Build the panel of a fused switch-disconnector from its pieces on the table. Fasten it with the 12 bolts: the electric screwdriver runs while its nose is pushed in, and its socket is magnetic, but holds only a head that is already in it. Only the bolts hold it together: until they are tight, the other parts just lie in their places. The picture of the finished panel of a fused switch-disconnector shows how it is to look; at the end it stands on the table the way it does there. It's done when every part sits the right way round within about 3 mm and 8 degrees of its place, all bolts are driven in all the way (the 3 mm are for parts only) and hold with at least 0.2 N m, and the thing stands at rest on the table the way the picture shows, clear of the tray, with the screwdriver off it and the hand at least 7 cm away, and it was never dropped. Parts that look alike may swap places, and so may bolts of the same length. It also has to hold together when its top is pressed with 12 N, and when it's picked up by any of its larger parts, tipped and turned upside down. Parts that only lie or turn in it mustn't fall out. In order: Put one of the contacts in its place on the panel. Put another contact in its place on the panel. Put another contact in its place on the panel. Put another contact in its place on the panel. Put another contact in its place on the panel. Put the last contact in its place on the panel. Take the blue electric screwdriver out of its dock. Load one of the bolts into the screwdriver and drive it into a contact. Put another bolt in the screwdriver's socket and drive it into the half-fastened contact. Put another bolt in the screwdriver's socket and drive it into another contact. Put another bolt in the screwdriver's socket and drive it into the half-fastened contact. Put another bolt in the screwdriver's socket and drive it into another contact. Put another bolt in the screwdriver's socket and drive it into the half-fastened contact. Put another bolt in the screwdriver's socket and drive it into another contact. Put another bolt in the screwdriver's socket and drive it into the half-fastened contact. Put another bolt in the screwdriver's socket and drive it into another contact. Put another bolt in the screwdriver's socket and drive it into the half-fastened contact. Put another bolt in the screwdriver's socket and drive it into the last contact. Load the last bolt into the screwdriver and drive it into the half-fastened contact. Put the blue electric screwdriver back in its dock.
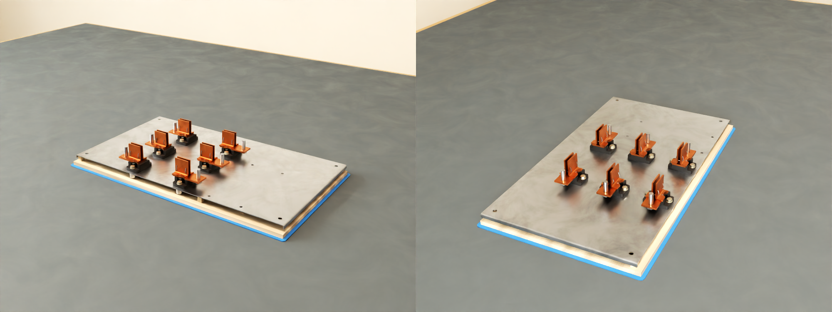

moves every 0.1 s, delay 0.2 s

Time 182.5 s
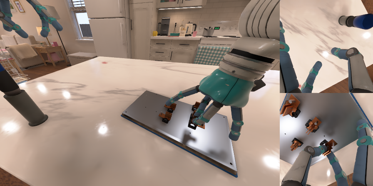C533 R537547294480598503449492415002t500492624i580500620m500508623r421500620e616473281 L425501329500600500476500403032t500523623i596500608m500477623r405500610e374464281

hold
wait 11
R500500499
R500503499501500498500
R501507499502500497500
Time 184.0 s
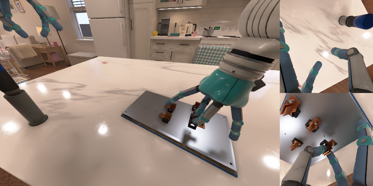C533 R537547294481598503449492415002t500492624i580500620m500508623r421500620e616473281 L425501329500600500476500403032t500523623i596500608m500477623r405500610e374464281

R501509499502499497500
R501508498502499497500
R501504499501500498500
R500501499
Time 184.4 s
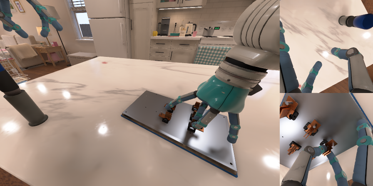C533 R538551294485599505449497414002t500492624i580500620m500508623r421500620e614475282 L425501329500600500476500403032t500523623i596500608m500477623r405500610e374464281

R500500499e499498501
R500500499
hold
hold
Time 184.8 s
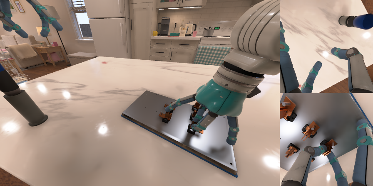C533 R538552294485599505449497414002t500492624i580500620m500508623r421500620e614475283 L425501329500600500476500403032t500523623i596500608m500477623r405500610e374464281

hold
hold
hold
hold
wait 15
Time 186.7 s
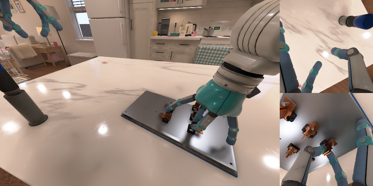C533 R538552294485599505449497414002t500492624i580500620m500508623r421500620e614475283 L425501329500600500476500403032t500523623i596500608m500477623r405500610e374464281

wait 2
Rt500504498m500494497
Rt500501500m500499500
Rt500499500m500501500
Rt500497500m500502500
Rt500496499m500503499
Rt500494499i503500498m500506499r497500498
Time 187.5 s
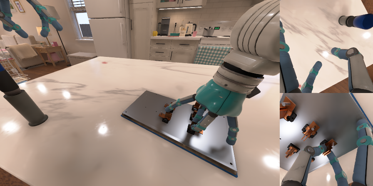C533 R538552294485599505449497414006t500490624i580500620m500510624r421500620e614475283 L425501329500600500476500403032t500523623i596500608m500477623r405500610e374464281

Rt500493500i510500494m500508500r490500494
Rt500495500i511500493r489500493
Ri511500492m500504500r490500494
Ri508500494r492500494
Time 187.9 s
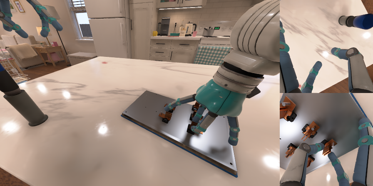C533 R538552294485599505449497414019t500483623i587500616m500516623r413500616e614475283 L425501329500600500476500403032t500523623i596500608m500477623r405500610e374464281

Ri506500495r494500495
hold
Rr498500498
Ri503500498r498500498
